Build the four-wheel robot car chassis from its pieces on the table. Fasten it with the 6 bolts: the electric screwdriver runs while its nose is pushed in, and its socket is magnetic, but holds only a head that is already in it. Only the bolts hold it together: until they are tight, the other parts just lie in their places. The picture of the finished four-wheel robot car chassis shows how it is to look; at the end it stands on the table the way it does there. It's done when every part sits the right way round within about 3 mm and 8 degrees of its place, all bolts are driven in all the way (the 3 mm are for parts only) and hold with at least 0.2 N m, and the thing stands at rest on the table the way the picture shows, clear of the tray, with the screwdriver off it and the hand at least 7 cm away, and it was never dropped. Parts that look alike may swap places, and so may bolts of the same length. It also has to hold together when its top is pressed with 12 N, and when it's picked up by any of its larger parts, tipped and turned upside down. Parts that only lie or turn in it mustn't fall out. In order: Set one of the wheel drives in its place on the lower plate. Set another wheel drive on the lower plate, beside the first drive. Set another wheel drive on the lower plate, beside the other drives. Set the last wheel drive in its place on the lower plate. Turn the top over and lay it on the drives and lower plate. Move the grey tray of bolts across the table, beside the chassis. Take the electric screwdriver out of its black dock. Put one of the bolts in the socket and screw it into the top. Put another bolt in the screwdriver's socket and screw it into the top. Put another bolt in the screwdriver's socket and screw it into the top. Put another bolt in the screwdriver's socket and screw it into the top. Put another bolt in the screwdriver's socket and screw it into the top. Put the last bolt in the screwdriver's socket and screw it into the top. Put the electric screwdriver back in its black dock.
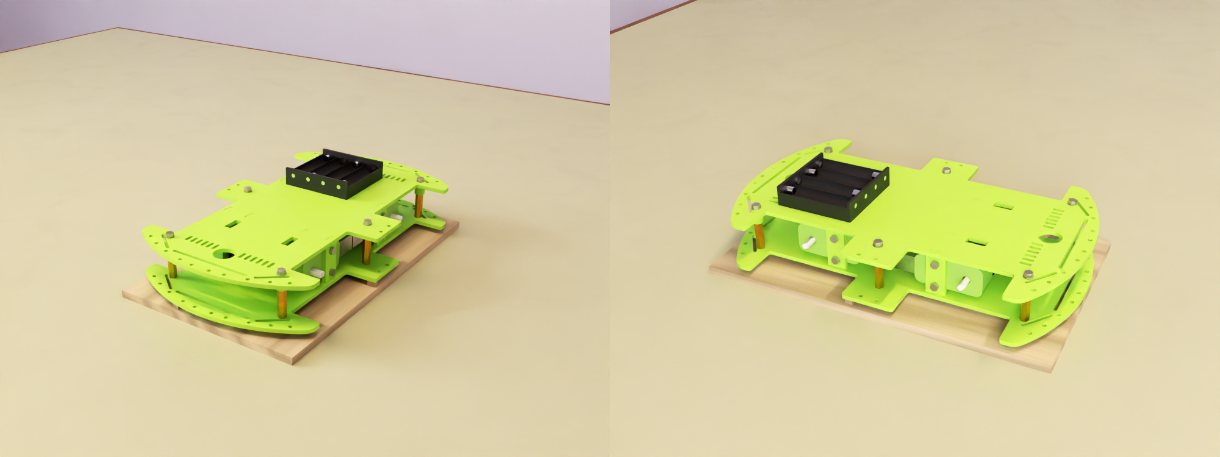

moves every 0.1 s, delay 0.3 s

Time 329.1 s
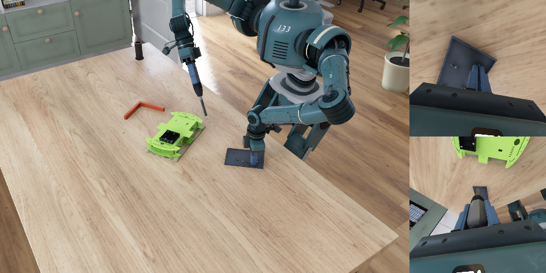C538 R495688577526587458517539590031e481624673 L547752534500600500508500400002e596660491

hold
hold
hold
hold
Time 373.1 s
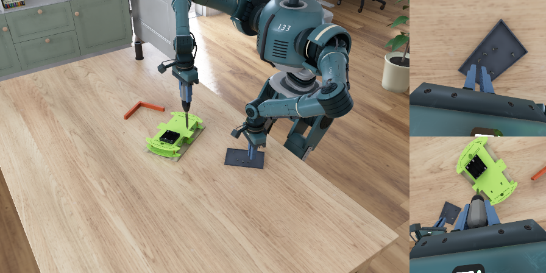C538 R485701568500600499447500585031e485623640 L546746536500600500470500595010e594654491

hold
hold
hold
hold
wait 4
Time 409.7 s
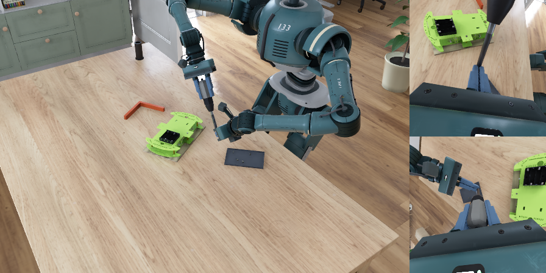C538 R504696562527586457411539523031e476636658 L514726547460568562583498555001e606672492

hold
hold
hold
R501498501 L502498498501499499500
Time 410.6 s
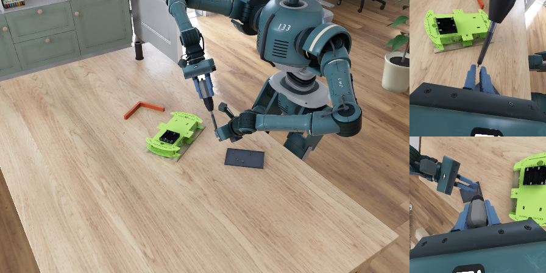C538 R504695562527587458411539524031e476635658 L515725546461568562582495557010e607671492

R459501516514516502500 L506507500506474476500
R454504517516519502500e504488496 L506507500506473476500e493489498
R453505517517520503500 L506507499505473477500
R453506518517521504500 L506506499504472478500
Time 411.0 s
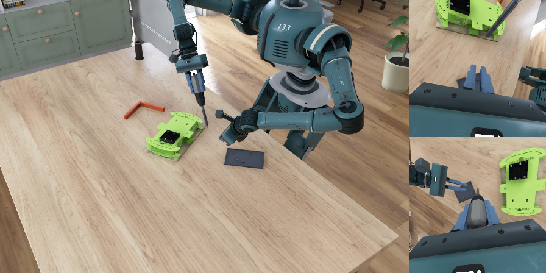C538 R494692568522591465414535538031e477633661 L518728544465575556556469577010e607668491

R454506518515520506500 L506506500504471478500
R455506517514520507500 L506506500504471479500
R462508514512517506500 L506506500503470480500
R472510510509512505500 L506506499502470481500
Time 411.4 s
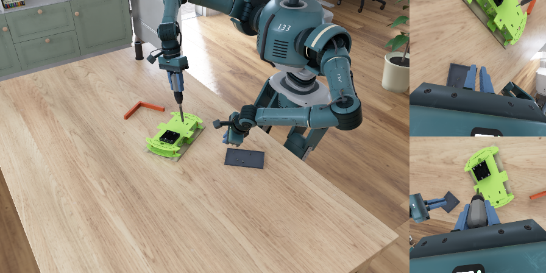C538 R474695575510598484429518568031e478629658 L521730543470583547508453588010e605664491

R484511506505507503500 L506506499502469482500
R494509502 L506506499502469482500
R499505500 L507506500501468483500e490494501
R501501500 L507506500500468484500
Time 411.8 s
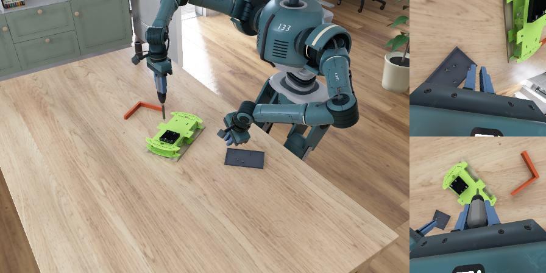C538 R460699581500600499445501584031e479628653 L523733543476589539456455578010e601662491

L507505500500467484500
L507506500499467485500
L506506499498466486500
L506506499498466487500
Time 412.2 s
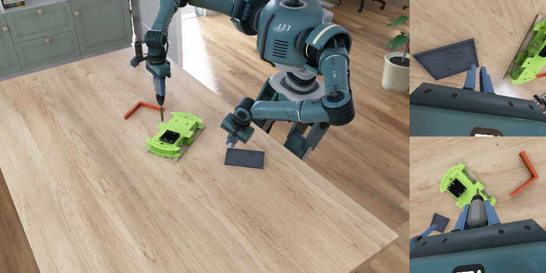C538 R459701581500600499446501584031e479630652 L526735543483594530417470547010e598660491

L507506499498466488500e490498502
L507507499497467489500
L505510500497472491500
L504515500497480494500
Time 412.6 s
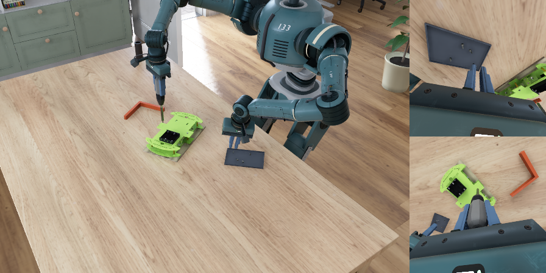C538 R459701581500600499446501584031e479630652 L529738543490597520401490501010e594661492

L503516500498488497500
L501513500
L500508500500499499500
hold
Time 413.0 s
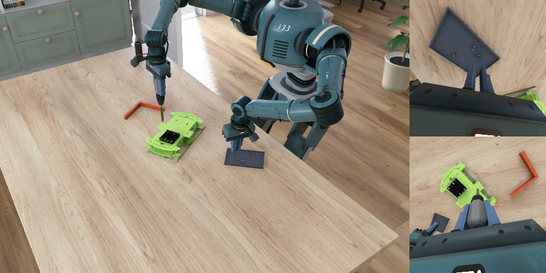C538 R459701581500600499446501584031e479630652 L531743543495599513406500466010e590662493

hold
hold
hold
hold
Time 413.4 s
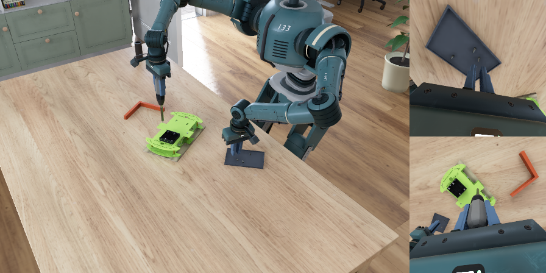C538 R459701581500600499446501584031e479630652 L531746543496599513407501463010e589664493

hold
hold
hold
hold
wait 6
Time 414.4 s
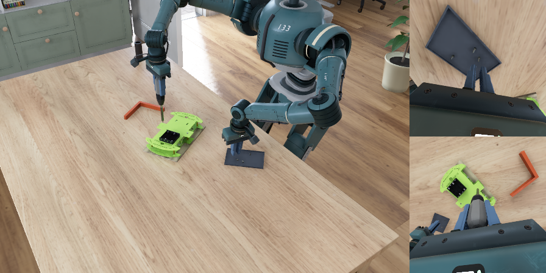C538 R459701581500600499446501584031e479630652 L531746543496599513407501463010e589664493

hold
hold
hold
hold
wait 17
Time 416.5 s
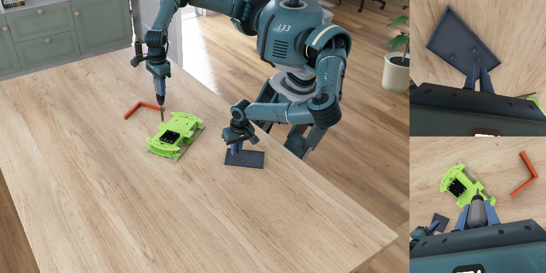C538 R459701581500600499446501584031e479630652 L531746543496599513407501463010e589664493

hold
hold
hold
hold
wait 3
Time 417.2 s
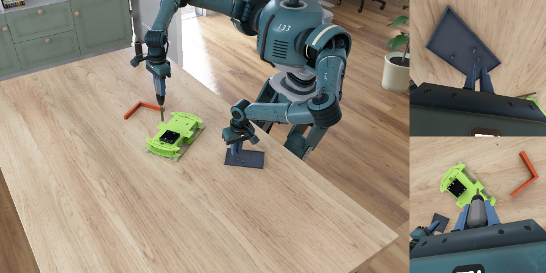C538 R459701581500600499446501584031e479630652 L531746543496599513407501463010e589664493

hold
hold
hold
hold
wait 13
